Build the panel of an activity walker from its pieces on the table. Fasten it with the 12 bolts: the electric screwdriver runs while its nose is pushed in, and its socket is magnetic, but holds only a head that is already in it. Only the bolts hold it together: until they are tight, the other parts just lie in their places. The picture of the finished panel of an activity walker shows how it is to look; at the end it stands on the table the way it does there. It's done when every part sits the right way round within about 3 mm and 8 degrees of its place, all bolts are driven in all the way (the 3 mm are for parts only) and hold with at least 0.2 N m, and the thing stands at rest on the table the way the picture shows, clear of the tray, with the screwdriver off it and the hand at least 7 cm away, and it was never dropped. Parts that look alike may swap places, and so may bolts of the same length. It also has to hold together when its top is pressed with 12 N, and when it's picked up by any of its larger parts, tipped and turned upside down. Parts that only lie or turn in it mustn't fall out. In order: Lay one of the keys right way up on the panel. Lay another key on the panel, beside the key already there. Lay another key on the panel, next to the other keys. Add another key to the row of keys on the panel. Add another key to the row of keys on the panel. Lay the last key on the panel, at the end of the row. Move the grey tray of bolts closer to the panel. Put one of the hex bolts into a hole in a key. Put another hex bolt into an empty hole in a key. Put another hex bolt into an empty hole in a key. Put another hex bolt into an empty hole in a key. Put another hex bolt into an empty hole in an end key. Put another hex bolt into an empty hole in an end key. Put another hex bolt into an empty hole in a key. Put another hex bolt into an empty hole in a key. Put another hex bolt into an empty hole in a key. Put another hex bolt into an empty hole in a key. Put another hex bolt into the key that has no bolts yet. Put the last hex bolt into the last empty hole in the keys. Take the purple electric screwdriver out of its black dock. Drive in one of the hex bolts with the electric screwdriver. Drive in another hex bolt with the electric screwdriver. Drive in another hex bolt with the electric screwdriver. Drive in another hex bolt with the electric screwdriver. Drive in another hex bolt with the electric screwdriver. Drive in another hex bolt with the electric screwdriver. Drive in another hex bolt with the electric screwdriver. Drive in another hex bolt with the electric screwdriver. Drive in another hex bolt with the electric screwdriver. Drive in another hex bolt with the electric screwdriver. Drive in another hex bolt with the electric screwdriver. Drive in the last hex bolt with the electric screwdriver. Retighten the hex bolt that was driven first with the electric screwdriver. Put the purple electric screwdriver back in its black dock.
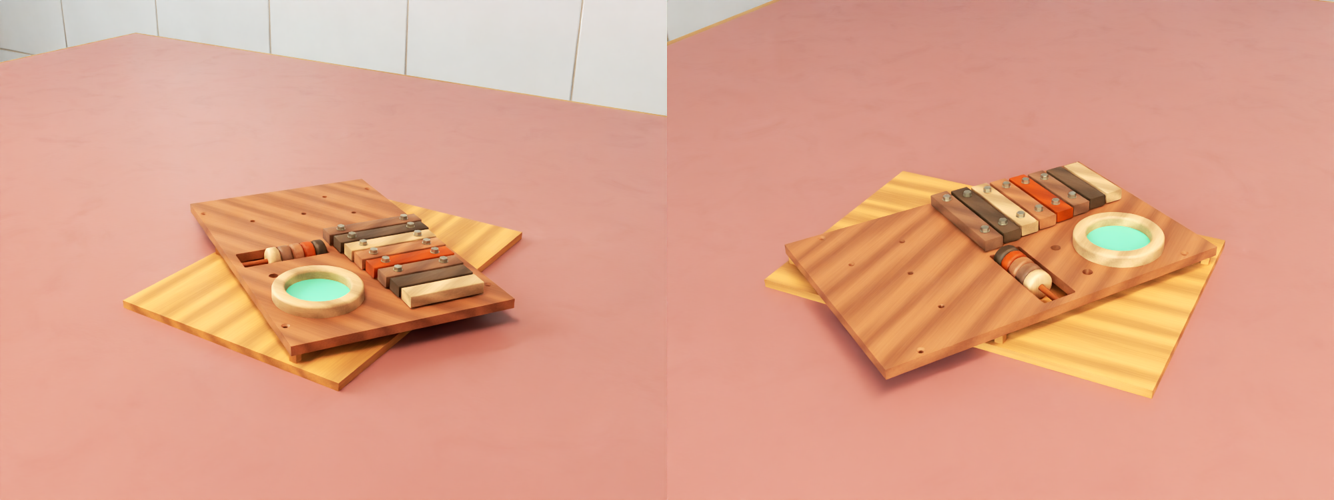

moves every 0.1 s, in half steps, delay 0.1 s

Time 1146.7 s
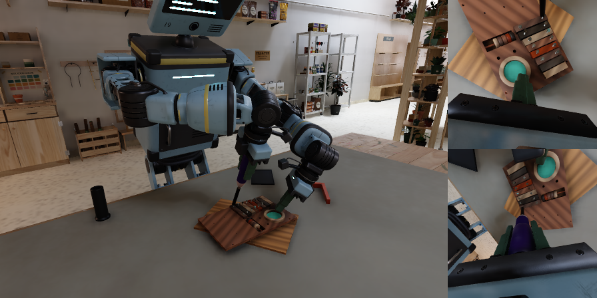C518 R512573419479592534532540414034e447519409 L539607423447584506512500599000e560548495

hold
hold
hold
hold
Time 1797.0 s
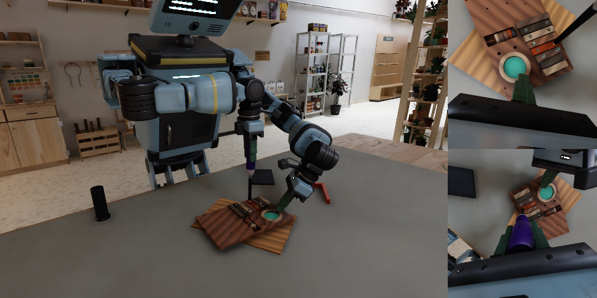C518 R519570440502600501527500404034e447515408 L539607423447584506512501599000e560548496

hold
hold
hold
R499500498
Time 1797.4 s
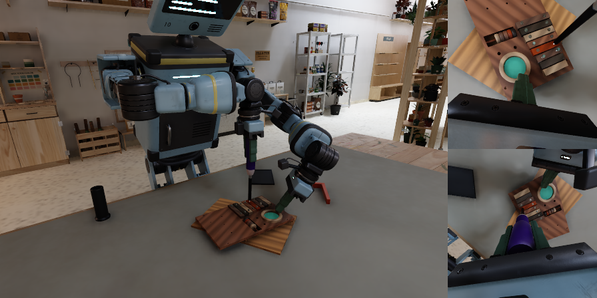C518 R519570440502600501527500404034e447515408 L539607423447584506512501599000e560548496

R499502498
R500506497
R502508499
R502510499
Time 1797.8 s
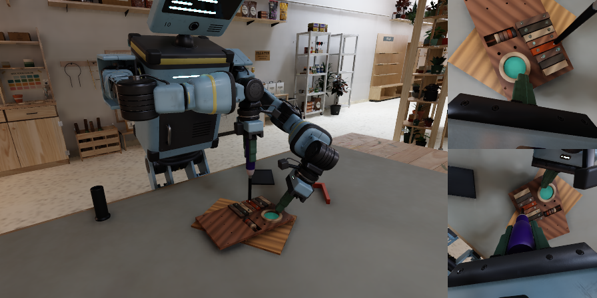C518 R519570440503600501527501404034e447515408 L539607423447584506512501599000e560548496

hold
hold
R500508500
hold
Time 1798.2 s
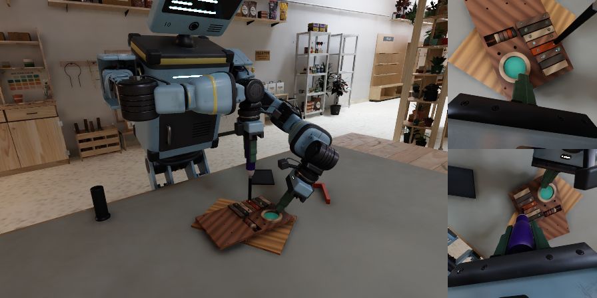C518 R519570440502600501527500404034e447515408 L539607423447584506512501599000e560548496

R502508499
R500508497
hold
hold
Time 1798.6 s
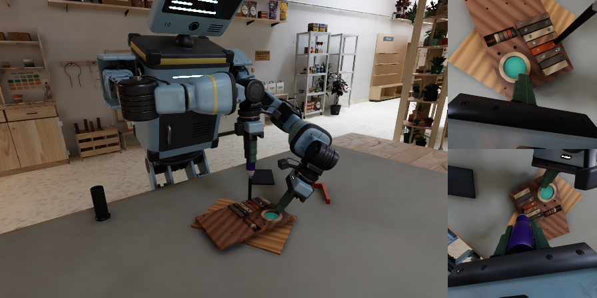C518 R519570440502600501527500404034e447516408 L539607423447584506512501599000e560548496

hold
R502508499
hold
hold
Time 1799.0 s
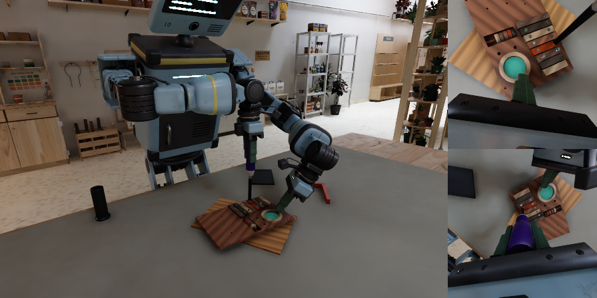C518 R519570440502600501527500404034e447516408 L539607423447584506512501599000e560548496

hold
R502508499
hold
hold
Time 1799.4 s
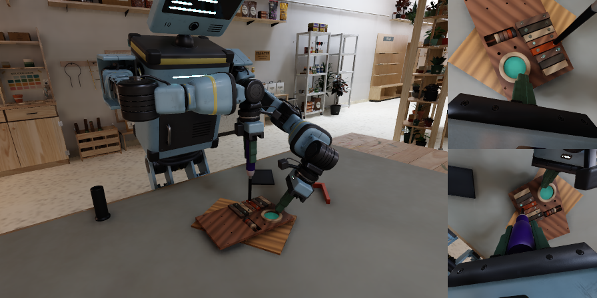C518 R519571440502600501527500404034e447516408 L539607423447585506512501599000e560548496

R500508500
hold
R500508497
hold
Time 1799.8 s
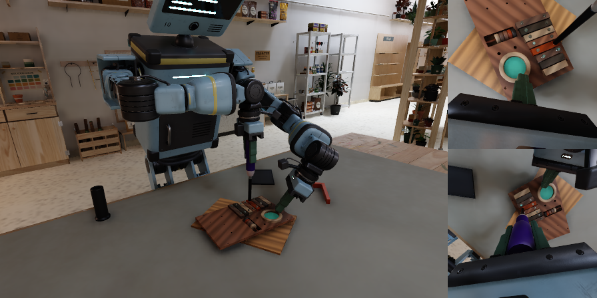C518 R519571440502600501527500404034e447516408 L539607423447584506512501599000e560548496

R502508499
hold
hold
R500508497
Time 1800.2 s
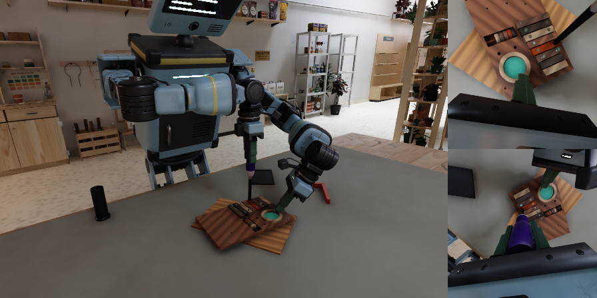C518 R519571440502600501527500404034e447516408 L539607423447584506512501599000e560548496

hold
R502510499
hold
hold
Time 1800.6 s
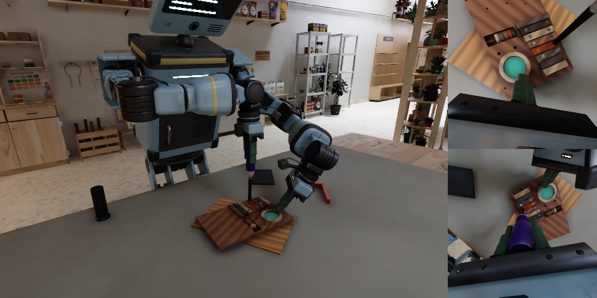C518 R519571440502600501527500404034e447516408 L539607423447585506512501599000e560548496

hold
hold
hold
hold
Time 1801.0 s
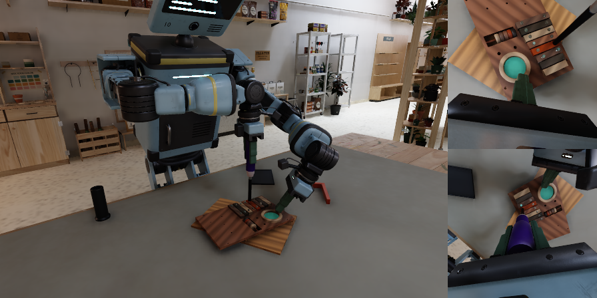C518 R519571440502600501527500404034e447516408 L539607423447585506512501599000e560548496

hold
hold
R502508499
hold
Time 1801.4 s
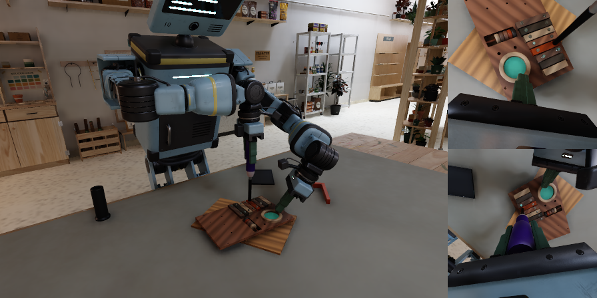C518 R519571440502600501527500404034e447516408 L539607423447585506512501599000e560548496

R502510499
hold
hold
hold
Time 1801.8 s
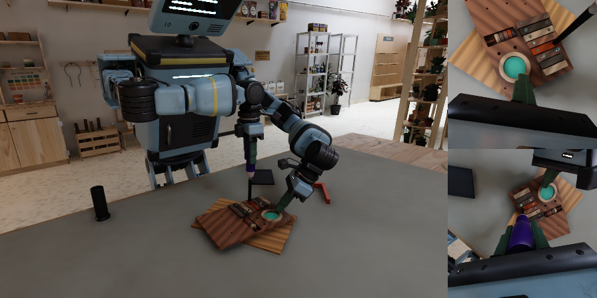C518 R519571440502600501527500404034e447516408 L539607423447585506512501599000e560548496

hold
hold
hold
hold
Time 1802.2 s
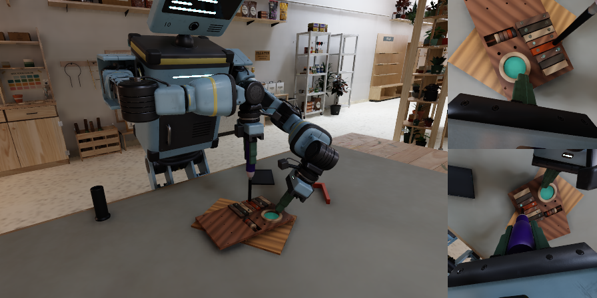C518 R519571440502600501527500404034e447516408 L539607423447585506512501599000e560548496

hold
hold
R502508499
hold
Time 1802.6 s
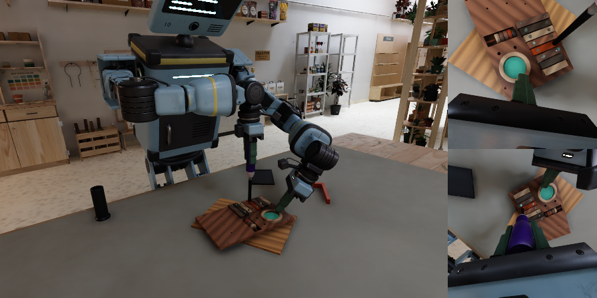C518 R519571440502600501527500404034e447516408 L539607423447585506512501599000e560548496

hold
R502508499
hold
hold
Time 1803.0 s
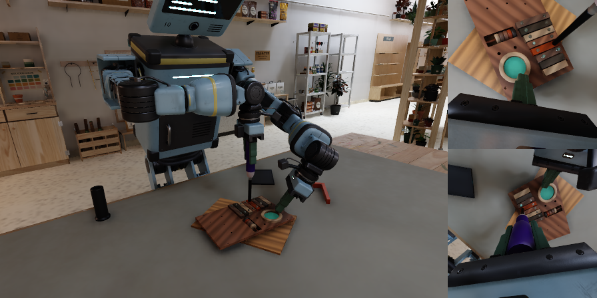C518 R519572440502600501527500404034e447516408 L539607423447585506512501599000e560548496

hold
R502510499
hold
hold
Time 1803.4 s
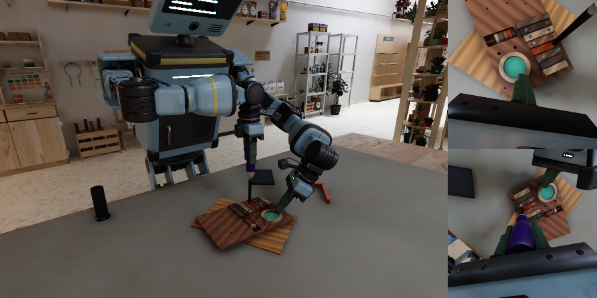C518 R519572440502600501527500404034e447516408 L539607423447585506512501599000e560548496

R502506499
R502500499
R500498497
hold
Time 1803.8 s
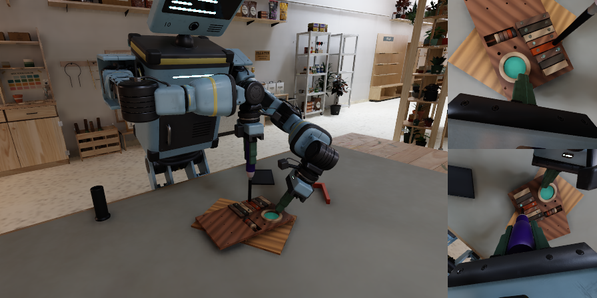C518 R519571440502600501527500404034e447516408 L539607423447584506512501599000e560548496

R502502499
hold
hold
hold
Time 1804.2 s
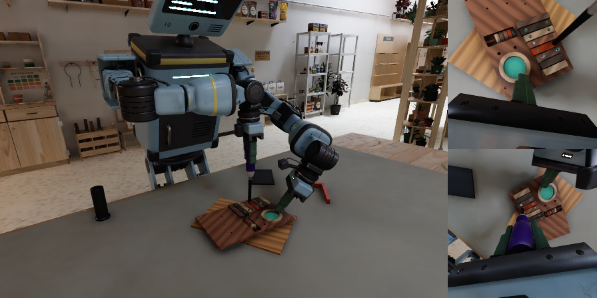C518 R519571440502600501527500404034e447516408 L539607423447584506512501599000e560548496

hold
hold
hold
hold
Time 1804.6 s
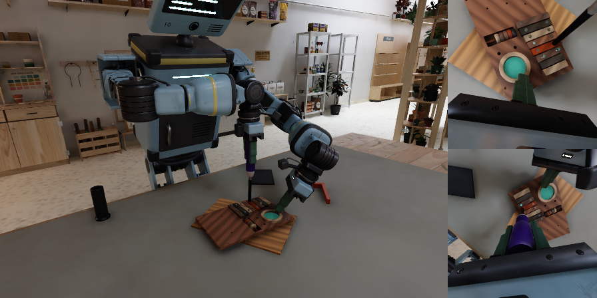C518 R519571440502600501527500404034e447516408 L539607423447584506512501599000e560548496

hold
hold
hold
hold
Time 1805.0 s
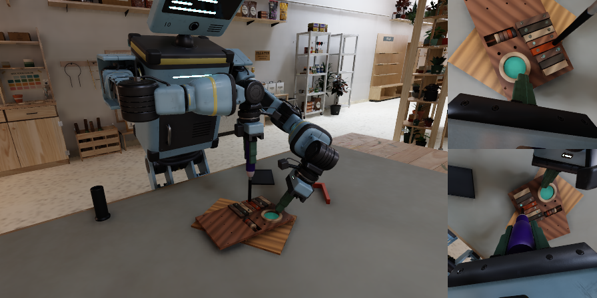C518 R519571440502600501527500404034e447516408 L539607423447584506512501599000e560548496

hold
hold
hold
hold
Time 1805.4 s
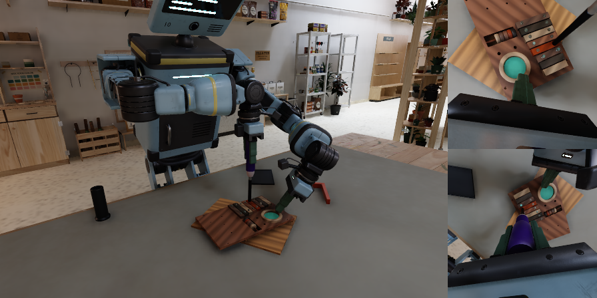C518 R519571440502600501527500404034e447516408 L539607423447584506512501599000e560548496

hold
hold
hold
hold
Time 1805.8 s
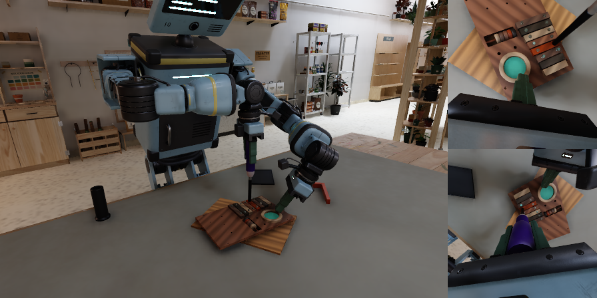C518 R519571440502600501527500404034e447516408 L539607423447584506512501599000e560548496

hold
hold
hold
hold
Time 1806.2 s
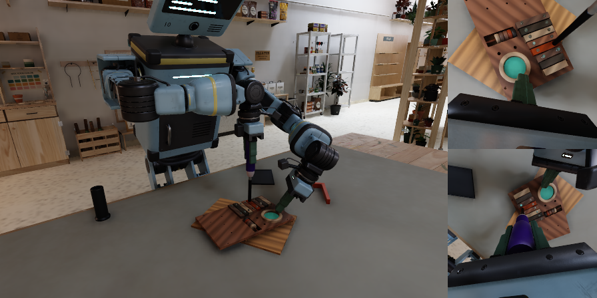C518 R519571440502600501527500404034e447516408 L539607423447584506512501599000e560548496

hold
hold
hold
hold
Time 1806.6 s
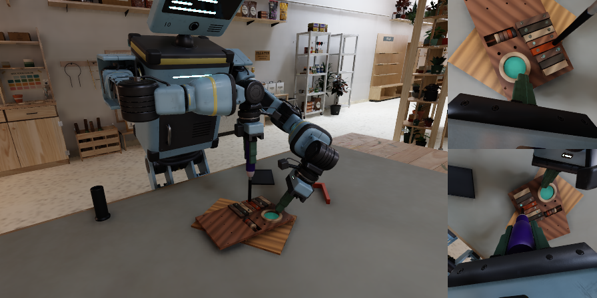C518 R519571440502600501527500404034e447516408 L539607423447584506512501599000e560548496

hold
hold
hold
hold
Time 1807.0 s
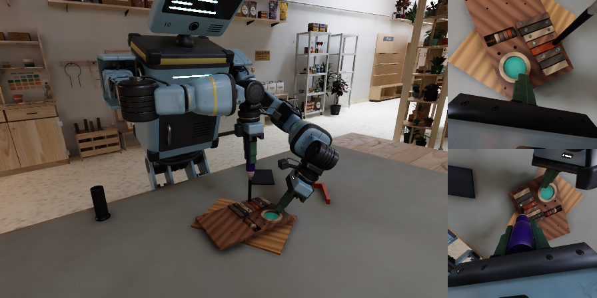C518 R519571440502600501527500404034e447516408 L539607423447584506512501599000e560548496

hold
hold
hold
hold
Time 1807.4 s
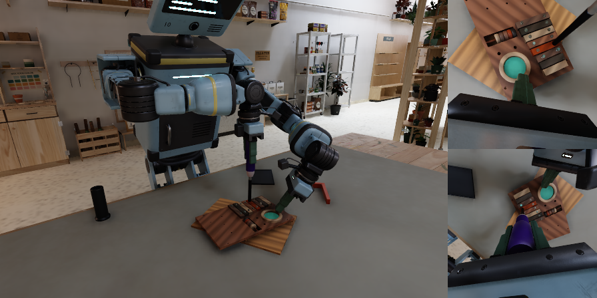C518 R519571440502600501527500404034e447516408 L539607423447584506512501599000e560548496

hold
hold
hold
hold
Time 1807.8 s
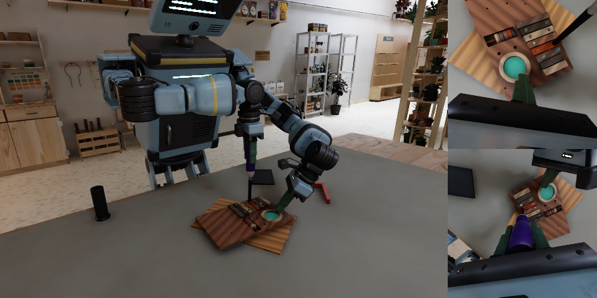C518 R519571440502600501527500404034e447516408 L539607423447584506512501599000e560548496

hold
hold
hold
hold
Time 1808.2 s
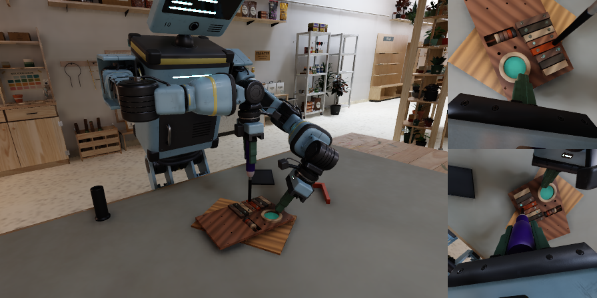C518 R519571440502600501527500404034e447516408 L539607423447584506512501599000e560548496

hold
hold
hold
hold
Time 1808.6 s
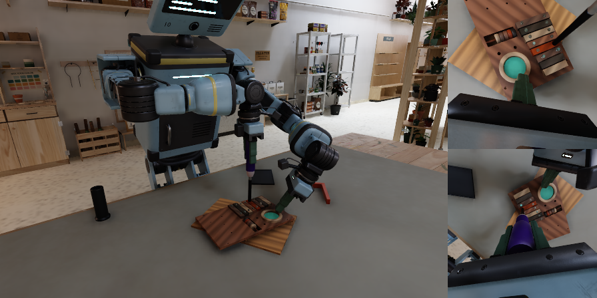C518 R519571440502600501527500404034e447516408 L539607423447584506512501599000e560548496

hold
hold
hold
hold
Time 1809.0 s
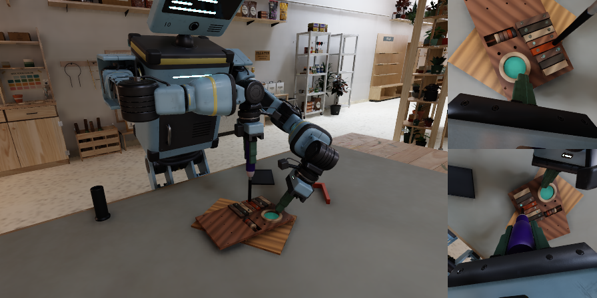C518 R519571440502600501527500404034e447516408 L539607423447584506512501599000e560548496

hold
hold
hold
hold
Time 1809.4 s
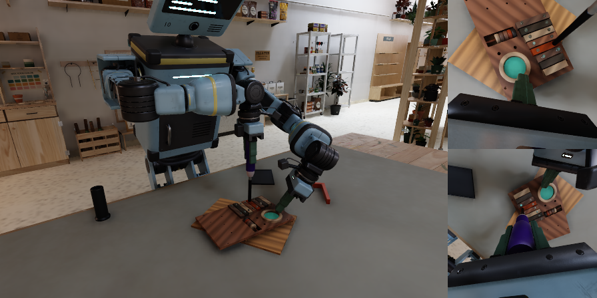C518 R519571440502600501527500404034e447516408 L539607423447584506512501599000e560548496

hold
hold
hold
hold
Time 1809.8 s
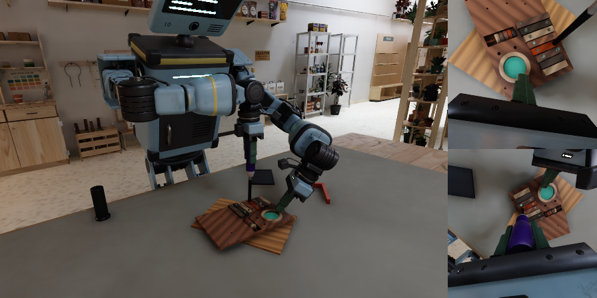C518 R519571440502600501527500404034e447516408 L539607423447584506512501599000e560548496

hold
hold
hold
hold
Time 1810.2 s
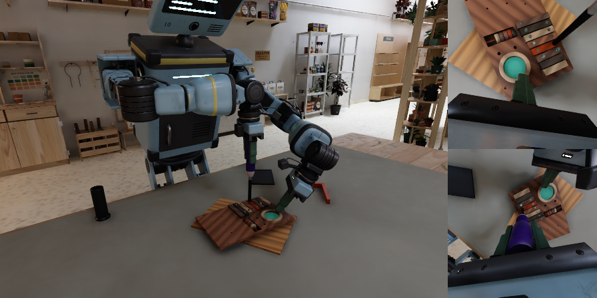C518 R519571440502600501527500404034e447516408 L539607423447584506512501599000e560548496

hold
hold
hold
hold
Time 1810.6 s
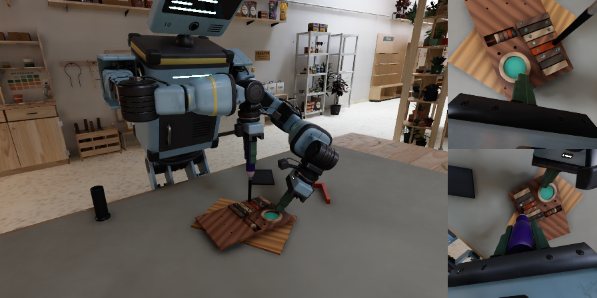C518 R519571440502600501527500404034e447516408 L539607423447584506512501599000e560548496

hold
hold
hold
hold
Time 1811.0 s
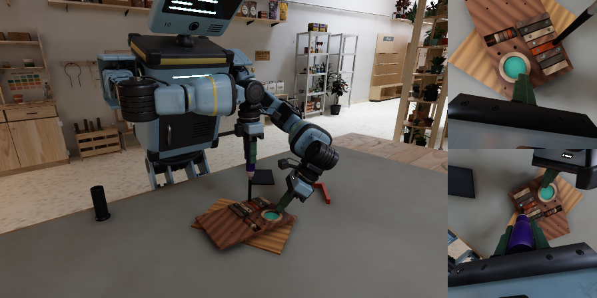C518 R519571440502600501527500404034e447516408 L539607423447584506512501599000e560548496

hold
hold
hold
hold
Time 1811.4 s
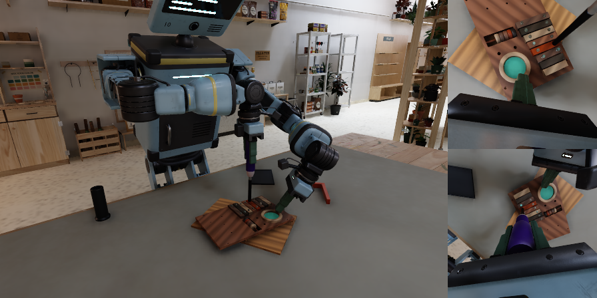C518 R519571440502600501527500404034e447516408 L539607423447584506512501599000e560548496

hold
hold
hold
hold
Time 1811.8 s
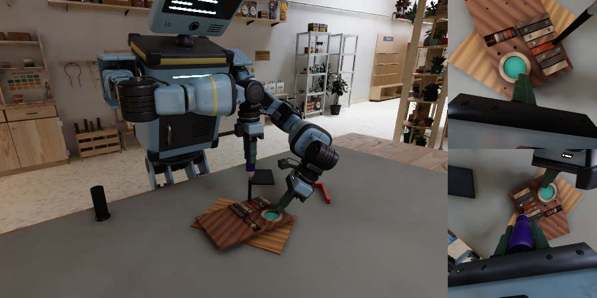C518 R519571440502600501527500404034e447516408 L539607423447584506512501599000e560548496

hold
hold
hold
hold
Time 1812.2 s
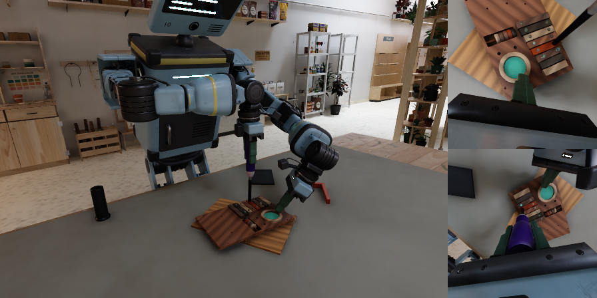C518 R519571440502600501527500404034e447516408 L539607423447584506512501599000e560548496

hold
hold
hold
hold
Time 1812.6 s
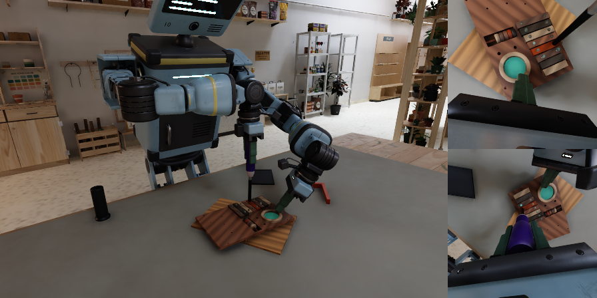C518 R519571440502600501527500404034e447516408 L539607423447584506512501599000e560548496

hold
hold
hold
hold
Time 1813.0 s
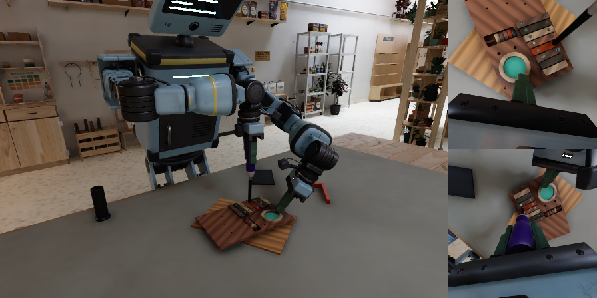C518 R519571440502600501527500404034e447516408 L539607423447584506512501599000e560548496

hold
hold
hold
hold
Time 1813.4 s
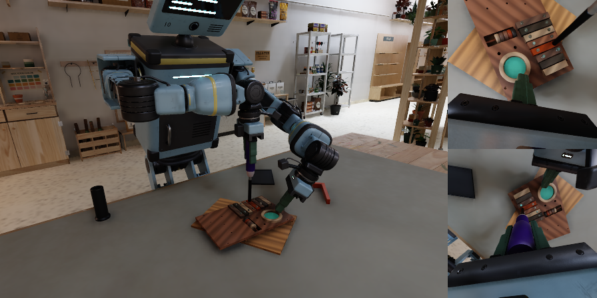C518 R519571440502600501527500404034e447516408 L539607423447584506512501599000e560548496

hold
hold
hold
hold
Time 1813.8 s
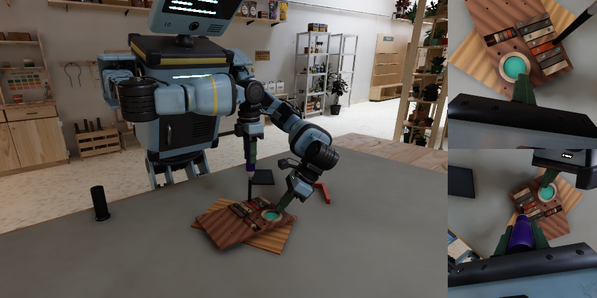C518 R519571440502600501527500404034e447516408 L539607423447584506512501599000e560548496

hold
hold
hold
hold
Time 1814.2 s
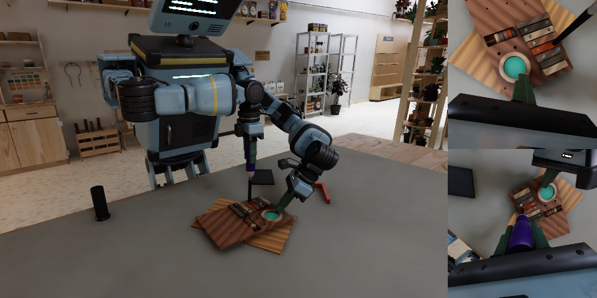C518 R519571440502600501527500404034e447516408 L539607423447584506512501599000e560548496

hold
hold
hold
hold
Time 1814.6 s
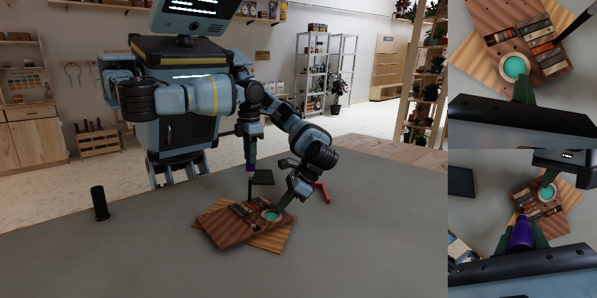C518 R519571440502600501527500404034e447516408 L539607423447584506512501599000e560548496

hold
hold
hold
hold
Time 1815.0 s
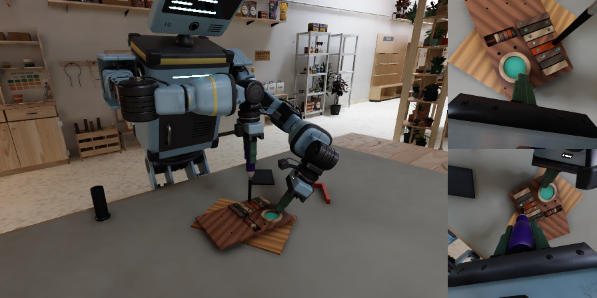C518 R519571440502600501527500404034e447516408 L539607423447584506512501599000e560548496

R502500499
R502496499
R502494499
R502490499
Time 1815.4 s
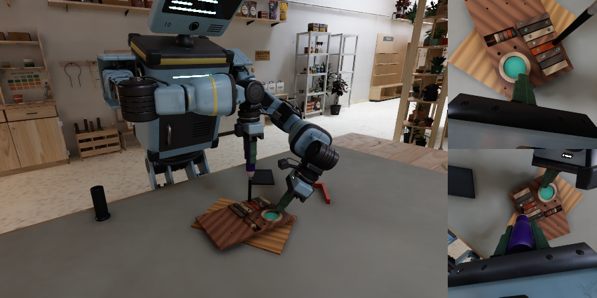C518 R519571440502600501527500404034e447516408 L539607423447584506512501599000e560548496

R502488499
R500490500
R502494496500494500500
R505496493500486500500
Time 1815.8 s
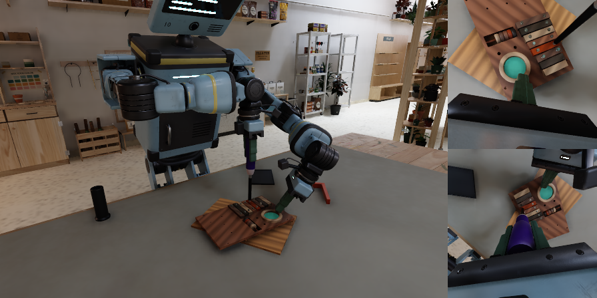C518 R519569440502600501528500404034e447515408 L539607423447584506512501599000e560548496

R511498489500474500500
R516498485500462500500
R519496482500456500500
R518496481500456500500
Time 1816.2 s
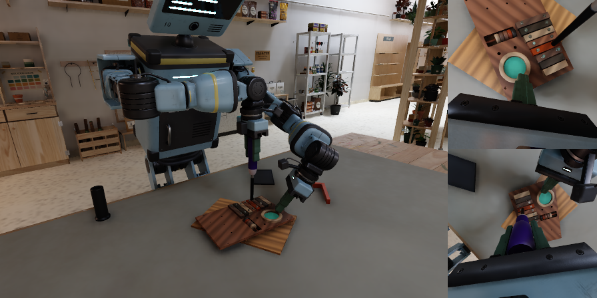C518 R521568437502600502549500413034e449514409 L539607423447584506512501599000e560548496

R515496483500464500500
R510498490500476500500
R506498495500488500500
hold
